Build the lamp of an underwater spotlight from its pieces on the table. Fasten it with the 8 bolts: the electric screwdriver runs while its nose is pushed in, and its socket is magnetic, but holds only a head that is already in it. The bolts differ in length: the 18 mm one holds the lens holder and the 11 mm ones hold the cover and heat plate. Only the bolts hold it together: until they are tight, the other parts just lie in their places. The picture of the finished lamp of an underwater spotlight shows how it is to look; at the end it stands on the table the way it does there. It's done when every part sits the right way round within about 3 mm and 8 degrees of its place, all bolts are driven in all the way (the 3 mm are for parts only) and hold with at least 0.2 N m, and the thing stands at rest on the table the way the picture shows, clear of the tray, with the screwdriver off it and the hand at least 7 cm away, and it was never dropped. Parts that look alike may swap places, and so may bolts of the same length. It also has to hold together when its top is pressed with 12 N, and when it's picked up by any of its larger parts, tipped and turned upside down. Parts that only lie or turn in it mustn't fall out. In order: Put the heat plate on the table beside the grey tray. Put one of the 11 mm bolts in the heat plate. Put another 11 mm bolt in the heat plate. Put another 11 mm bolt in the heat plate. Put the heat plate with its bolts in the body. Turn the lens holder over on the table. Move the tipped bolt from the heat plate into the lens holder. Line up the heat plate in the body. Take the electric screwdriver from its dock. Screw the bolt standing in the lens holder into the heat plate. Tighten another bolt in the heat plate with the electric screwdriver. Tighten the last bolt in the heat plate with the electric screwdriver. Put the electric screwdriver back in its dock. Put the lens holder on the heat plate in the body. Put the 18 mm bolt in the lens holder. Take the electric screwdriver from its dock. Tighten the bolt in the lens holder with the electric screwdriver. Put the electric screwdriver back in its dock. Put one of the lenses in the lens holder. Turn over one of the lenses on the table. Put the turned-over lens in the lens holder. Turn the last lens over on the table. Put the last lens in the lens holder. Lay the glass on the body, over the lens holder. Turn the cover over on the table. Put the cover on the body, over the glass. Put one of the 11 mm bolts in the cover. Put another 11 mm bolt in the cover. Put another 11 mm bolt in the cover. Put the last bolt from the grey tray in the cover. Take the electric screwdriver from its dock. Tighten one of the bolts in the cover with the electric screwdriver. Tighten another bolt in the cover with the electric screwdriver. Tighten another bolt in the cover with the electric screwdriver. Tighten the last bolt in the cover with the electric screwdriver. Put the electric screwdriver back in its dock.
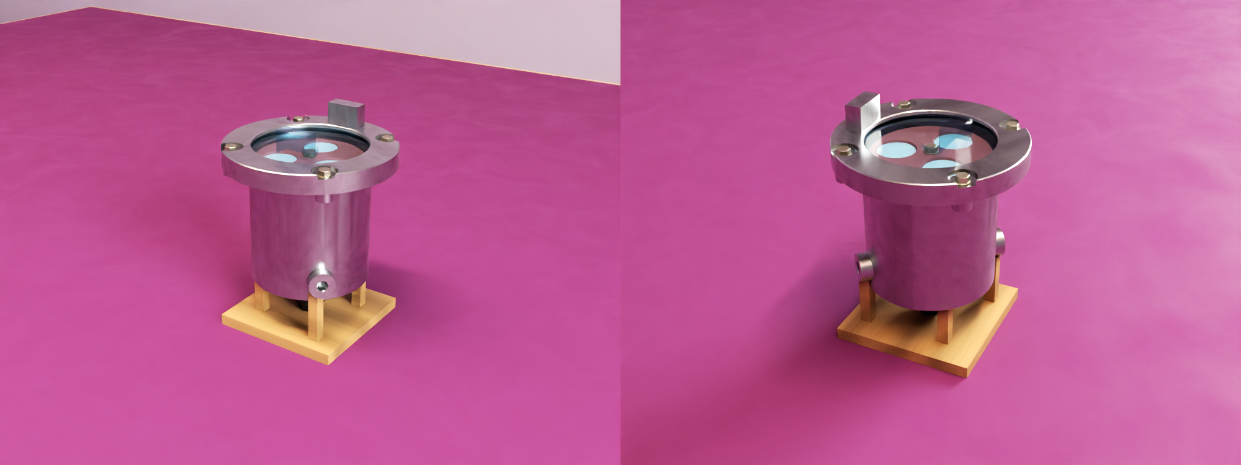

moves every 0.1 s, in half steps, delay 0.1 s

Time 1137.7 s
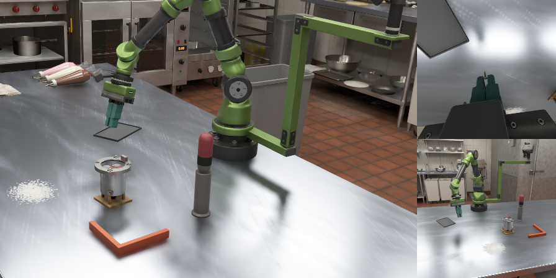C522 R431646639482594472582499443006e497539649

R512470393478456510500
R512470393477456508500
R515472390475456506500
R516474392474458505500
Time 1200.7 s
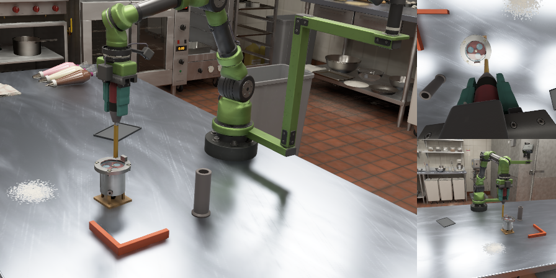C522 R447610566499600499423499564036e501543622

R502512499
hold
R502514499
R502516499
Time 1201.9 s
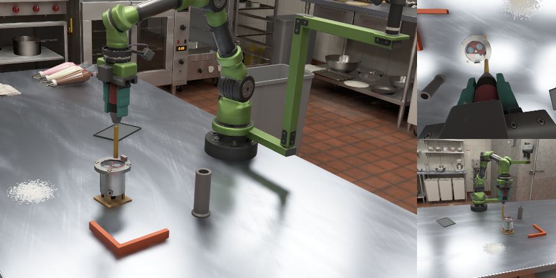C522 R447610566498600500423499564036e501543622

hold
R503526498
hold
hold
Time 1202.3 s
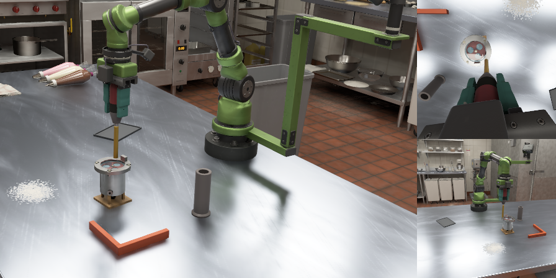C522 R447611566498600500424498564036e501543621

R502528499
hold
hold
R503528498
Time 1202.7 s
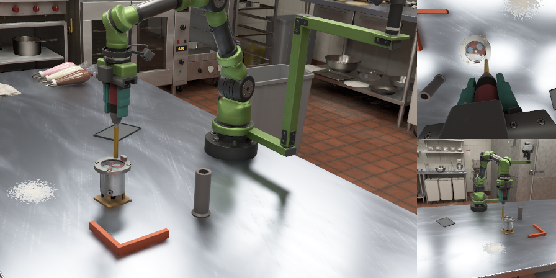C522 R447611566498600500423499564036e501543621

hold
R503528498
hold
hold
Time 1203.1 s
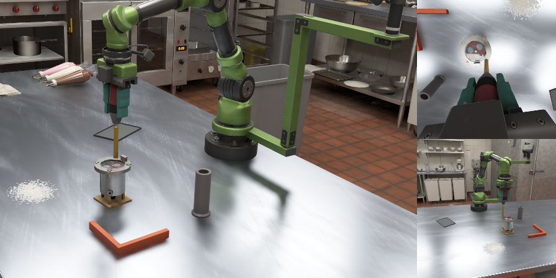C522 R447611566498600500423499564036e501543621

R503528498
hold
hold
hold
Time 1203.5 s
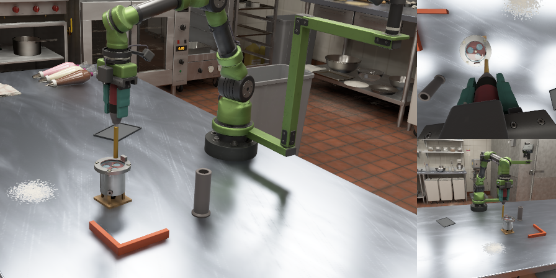C522 R447611566498600500423498564036e501543621

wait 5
R503524498
R502518499
R501510497
R499502498
R500488500
R502480499
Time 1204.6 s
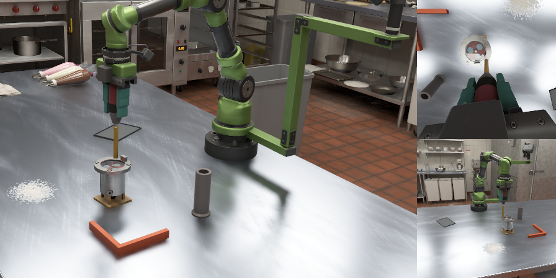C522 R446610566499600500423499564036e500543621

R502470499
R500464500
R498474501
hold
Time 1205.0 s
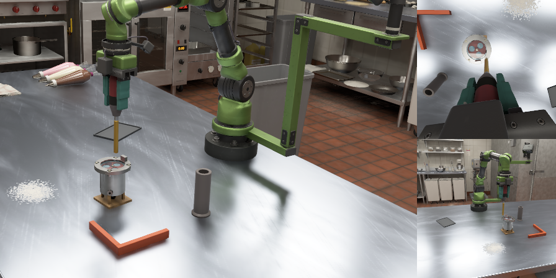C522 R447605565499600500424499564036e501543622

hold
R500498500
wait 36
R504498500
R512494497500498500500
R525490491500494500500
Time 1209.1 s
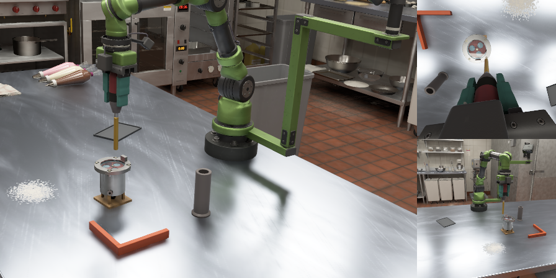C522 R447604566499600500424499564036e501543622

R545486481500492500500
R562484474500490500500
R577482472500486500500
R586480471502484499500
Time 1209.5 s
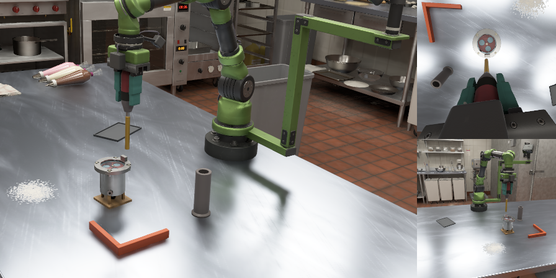C522 R456601562499600499420499560036e505541623

R589482469502484499500
R589486464500484500500
R587492465500484500500
R585498469502484499500
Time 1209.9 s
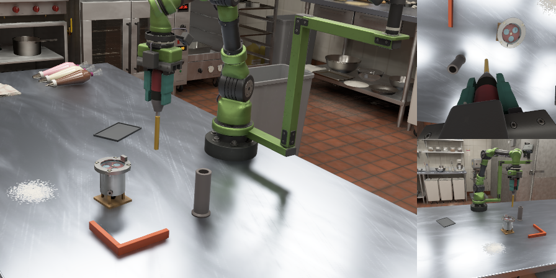C522 R475598555499600500413499550036e511539624

R585502469502484499500
R582508469500486500500
R571518473500488500500
R555526481500490500500
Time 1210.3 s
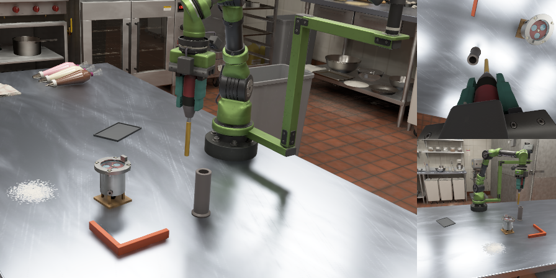C522 R494599548498600500408498539036e515539623

R533536488
R516542495499498498500
R506548498
R502552499
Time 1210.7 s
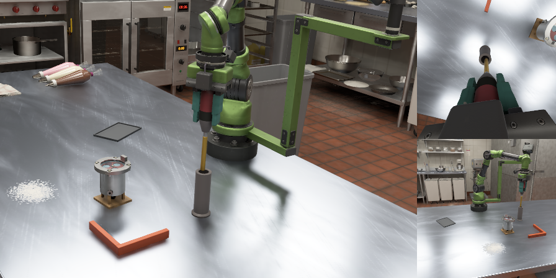C522 R502607545499600500406499535036e516539621

R500554500
R500556500
R500560500
R498558501
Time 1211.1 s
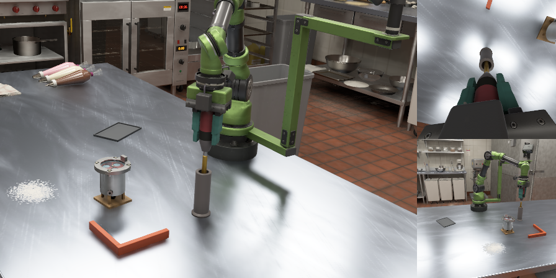C522 R503619545499600500406499534036e516540619

R498548501
R500538500
R500526500
R502516499
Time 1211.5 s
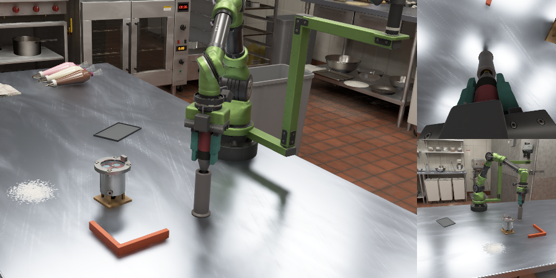C522 R503631545499600500406499534036e515542615

R502506499
R501504502
R501502502
hold
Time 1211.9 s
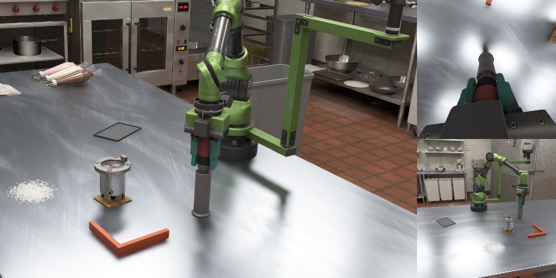C522 R503633545499600500406499534036e514543615

hold
hold
hold
R501502502502500499526
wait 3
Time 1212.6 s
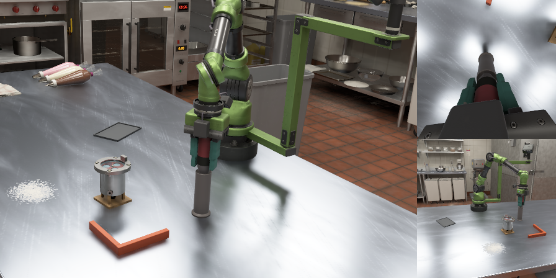C522 R502633545499600500406499535036e514543614

hold
hold
R500498500
R501492502
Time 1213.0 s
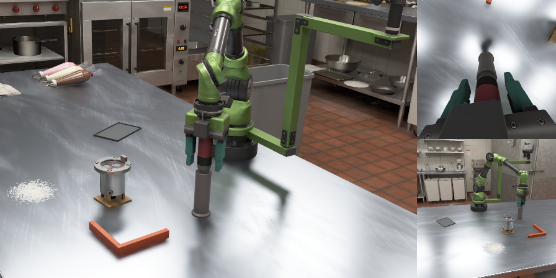C522 R503633545499600500406499534062e514543614

R501484502
R500470504
R501454509
R500440512
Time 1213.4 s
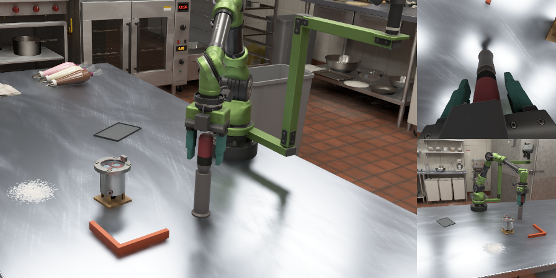C522 R503628546499600500406499534062e515542616

R501434513
R501436513
R503442512
R501458509
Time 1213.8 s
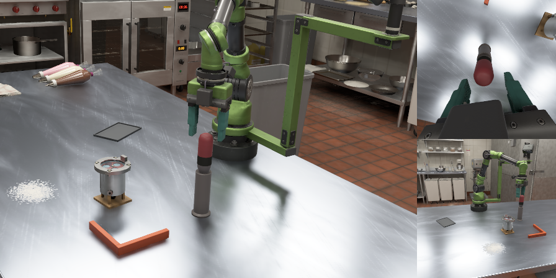C522 R503613549499600500406499535062e517538624

R500472504
R501486502
hold
hold
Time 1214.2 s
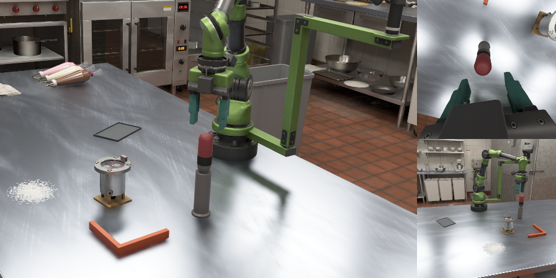C522 R503609550499600500406499535062e517538625

hold
hold
hold
hold
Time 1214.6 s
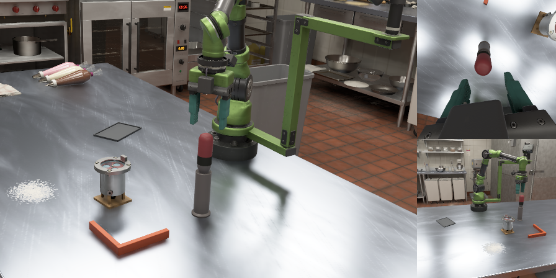C522 R503609550499600500406499535062e517538625

hold
hold
hold
hold
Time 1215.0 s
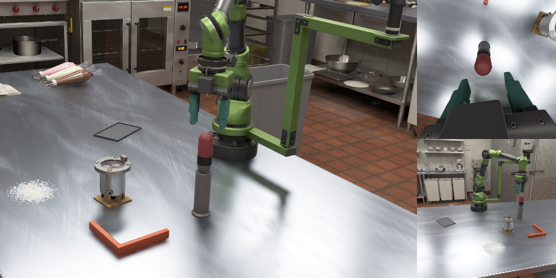C522 R503609550499600500406499535062e517538625

done
